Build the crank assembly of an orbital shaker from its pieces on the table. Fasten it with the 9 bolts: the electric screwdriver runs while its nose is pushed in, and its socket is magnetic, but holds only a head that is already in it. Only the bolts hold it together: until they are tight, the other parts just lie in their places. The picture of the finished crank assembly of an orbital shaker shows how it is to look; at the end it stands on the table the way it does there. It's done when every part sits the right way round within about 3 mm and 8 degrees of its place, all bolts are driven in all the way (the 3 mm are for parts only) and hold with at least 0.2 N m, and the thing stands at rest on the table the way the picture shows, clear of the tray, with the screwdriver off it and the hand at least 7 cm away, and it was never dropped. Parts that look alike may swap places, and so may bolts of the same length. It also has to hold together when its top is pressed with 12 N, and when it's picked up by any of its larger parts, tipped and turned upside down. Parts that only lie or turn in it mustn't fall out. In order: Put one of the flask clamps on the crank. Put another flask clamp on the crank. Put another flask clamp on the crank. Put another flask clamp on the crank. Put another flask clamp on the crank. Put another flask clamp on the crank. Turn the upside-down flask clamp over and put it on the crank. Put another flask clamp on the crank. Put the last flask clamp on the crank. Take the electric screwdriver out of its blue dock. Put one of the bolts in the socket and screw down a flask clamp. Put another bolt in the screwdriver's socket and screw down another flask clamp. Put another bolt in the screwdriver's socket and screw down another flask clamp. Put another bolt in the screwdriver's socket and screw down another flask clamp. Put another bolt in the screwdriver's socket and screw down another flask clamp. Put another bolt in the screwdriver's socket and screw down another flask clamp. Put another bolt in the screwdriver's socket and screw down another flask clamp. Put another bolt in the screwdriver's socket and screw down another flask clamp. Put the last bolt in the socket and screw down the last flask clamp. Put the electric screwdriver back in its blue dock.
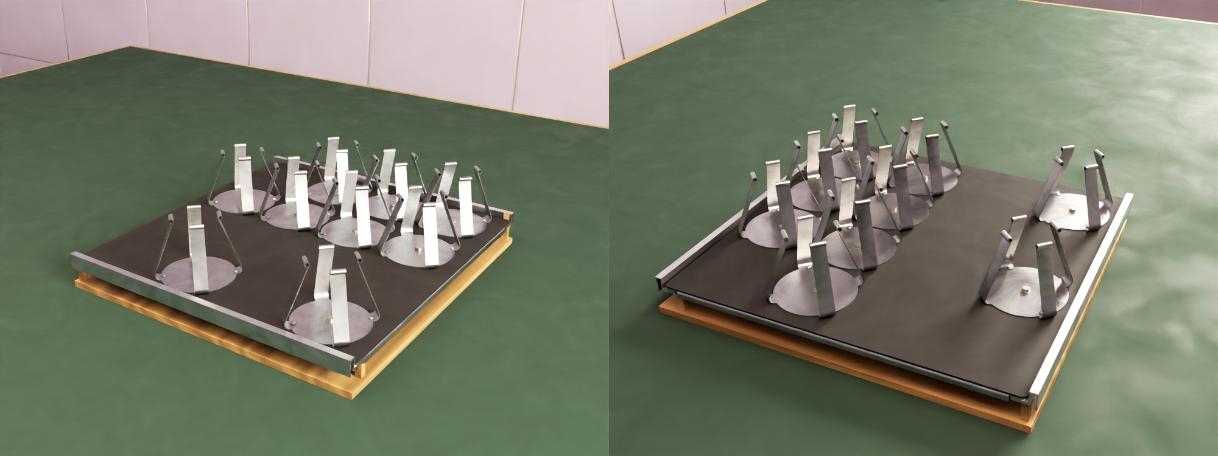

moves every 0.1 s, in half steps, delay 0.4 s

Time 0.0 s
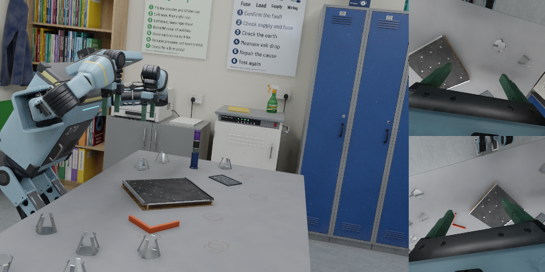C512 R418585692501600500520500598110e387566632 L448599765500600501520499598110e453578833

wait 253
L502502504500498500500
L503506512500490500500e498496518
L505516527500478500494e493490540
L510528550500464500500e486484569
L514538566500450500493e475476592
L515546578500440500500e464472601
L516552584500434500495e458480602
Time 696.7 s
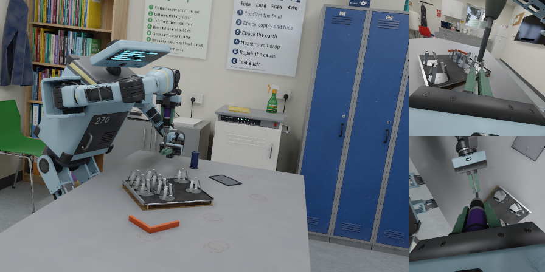C512 R471600768501600501597499476033e437559699 L470638767476500403403500524007e458630892

hold
hold
hold
hold
hold
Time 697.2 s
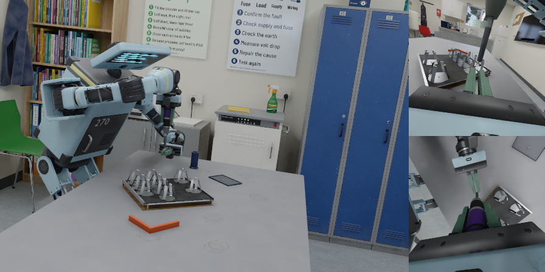C512 R471601768501600501597500476033e437559699 L470639767476500403403500524007e459631892

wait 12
R500498498
R497500490500502500500 L501500506
R497500477500506500500 L504500515
R495502457500514500500 L512502521502500498500
R495502435500520500500 L521504529507500495500
R492506414500524500500 L537510528516500488500
R487510400500528500500 L550516522524502483500
R486510396500530502500 L563520511533504476500
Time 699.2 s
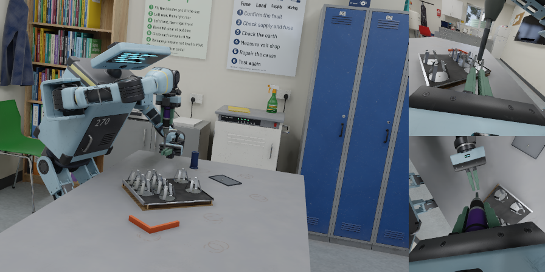C512 R470602766501600501597499474033e436559697 L471639768476500403403500524007e458630893

R488506398500532502500 L574524507539506472506
R489506400500530500500 L578524505542506471500
R489508400498530500500 L578524507542506471500
R487506402498530500500e440504443 L580522507544508471497
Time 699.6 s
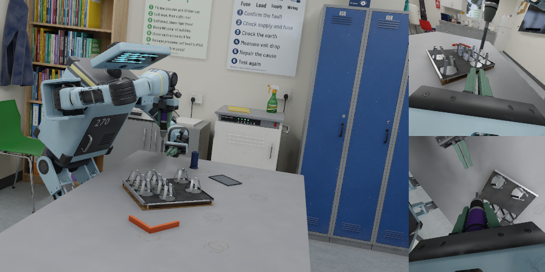C512 R468603748501600501591499458033e429561683 L478641774476512404403505525007e463622897

R487504404500530500500 L579522509544512471500
R487506404500530500500 L581524509543512473500
R485512404500530502500 L581528509545512475500
R487510404500530500500 L583518510545514475500
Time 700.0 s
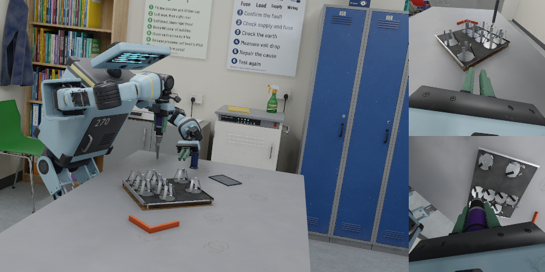C512 R466605729501600501580500441033e417564668 L492646775477541412406516532013e475612892

R491512406500530500500 L579514509545516477500
R491516420498524500500 L577516511545518479505
R493522441498518500500 L577518513545520479500
R494534463500512500500e475512487 L577518515544520481500
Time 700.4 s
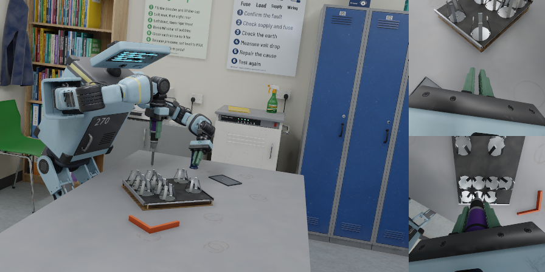C512 R463607705501600500563500422033e404566657 L512652777483574435415522547010e485610881

R496544479500508500500 L575516513544520483497e534476415
R497548492 L569520510542518487500
R500546498 L562518505534514488500
R500542500 L538530504523510493500
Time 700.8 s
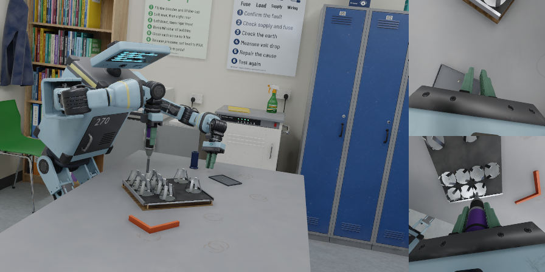C512 R461611688501600500547500412033e394569652 L529655780490593465426517565015e494606865

R500530502 L522530503513508495500
R498518502 L508526501
R498512502 L502518498
L500510498
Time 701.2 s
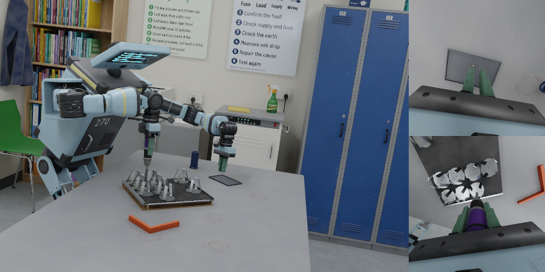C512 R460622685501600500544500410033e392573650 L544659782497600495435502576012e500602847

hold
hold
hold
hold
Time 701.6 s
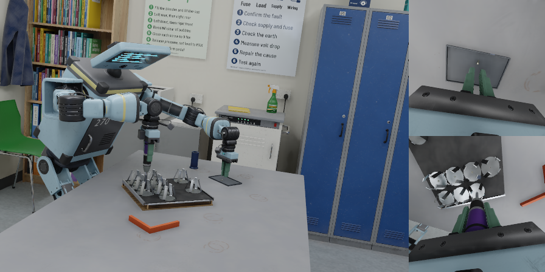C512 R460627685501600500544500410033e391576650 L548664782499600500438499579012e500603842

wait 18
L500500500502498500500
R500500500 L498500500502486500500
R502504500 L496502498500472500500
R502508500 L496502498500452500500
R500508502 L496502496500438500500
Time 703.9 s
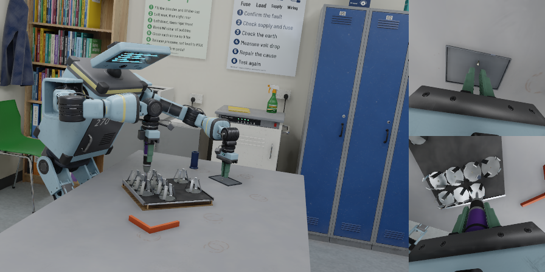C512 R460627685501600500544500410033e391576650 L548665782499600500438499578012e500603842

R500508502 L497500494500432500500
R500506502 L495500495500430500500
R498502502 L494500497500430498500
R496498502 L494500497500432498503
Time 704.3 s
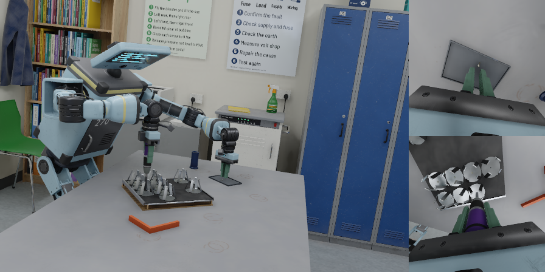C512 R460629686501600500544500410033e392576650 L547665782499600501419499559012e500604841

R496498498 L494500497500432500500
R498498496 L492502497500430500496
R502498496 L495500495500430500500
R504498500500500502500 L495498495500430500500
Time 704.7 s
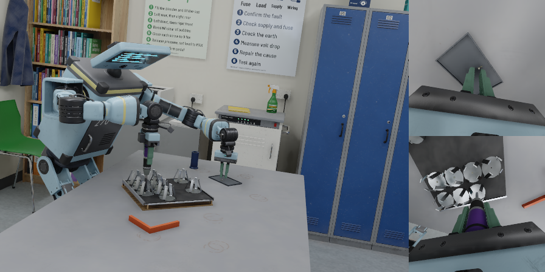C512 R460630686501600500544499410033e392577650 L546665781500600501401500511012e500605841

R504500504 L495500495500430500500
R500502504 L494502497500430500500
R496502502 L494502497500430500500
L495500495500430500500
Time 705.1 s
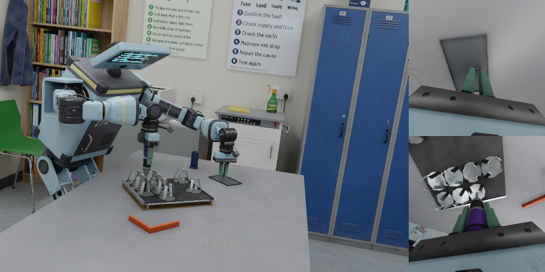C512 R460630685501600500544500410033e391577650 L545665780499600501406500466011e499607841

R496500500 L493500495500430500503
R498500498 L492500497500432500500
R500498498 L494502497500430500496
R502500498 L496500496500430500495
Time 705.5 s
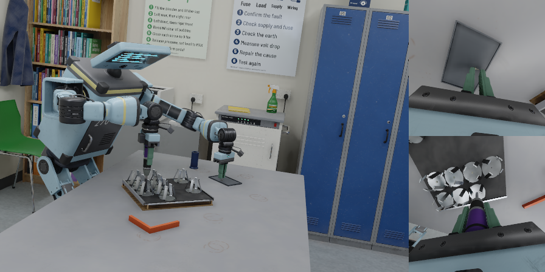C512 R460631686501600500544499410033e392577650 L544665779499600501441500419011e498608841

R504500500 L495500495500430500500
R502500504 L495500495500430500500
R500502504 L495500495500430500500
R498502502 L495500495500436500500
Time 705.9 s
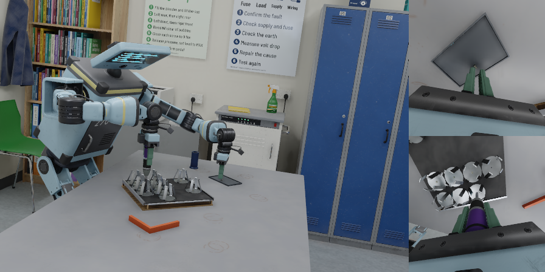C512 R460631685501600500544500410033e391578650 L542665778499600500489500401008e498610840

R498500500 L494500497500450500500
R498500498 L496500498500466500500
L498500498500482500500
R500502498
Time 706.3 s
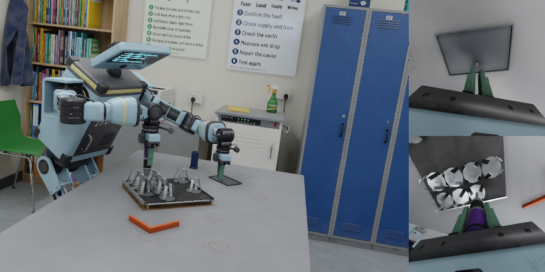C512 R460631686501600499544499410033e392578650 L541665777499600500540501408008e497612840

hold
R500502500
hold
R500502500
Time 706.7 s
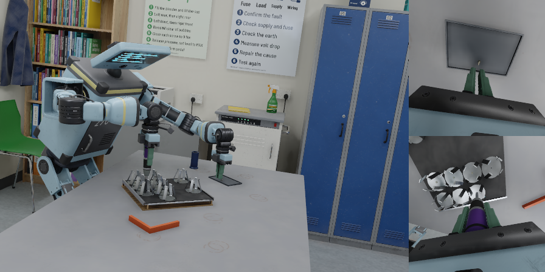C512 R460631686501600500544500410033e392578650 L540665777499600500559501419008e496613839

hold
hold
hold
R500502500
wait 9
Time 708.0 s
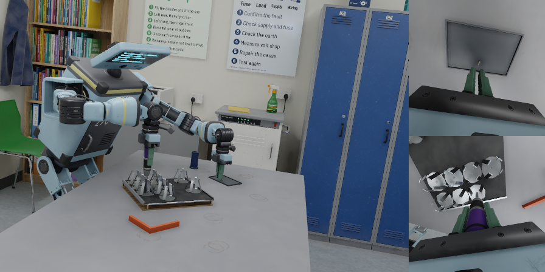C512 R461631686501600500544500410033e392578650 L540665777499600500559501419008e496613839

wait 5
L500500500500506500500
R500504500 L502500500500518500500
R500506500 L504500500500534500500
R500508500 L504500502500552500500
R502510500 L504502504500566500500
R502512500 L505500505500570500500
R500510502 L506498503500570500500
